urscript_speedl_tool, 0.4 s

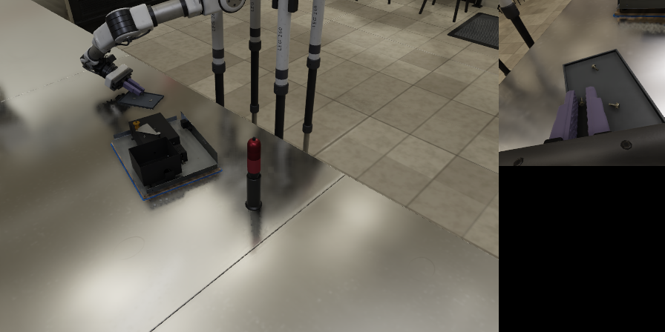R -427 835 1449, 83 43 -35, -39 1 -92, 12. Base. Camera 856, 0 64 77, 100 0 0

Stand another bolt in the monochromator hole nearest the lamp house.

speedl(in_tool([-0.006, 0.001, 0.002, 0.00, 0.00, 0.00]), a=5)
rq_move(226)
set_base([0.000, 0.000, 0.000])
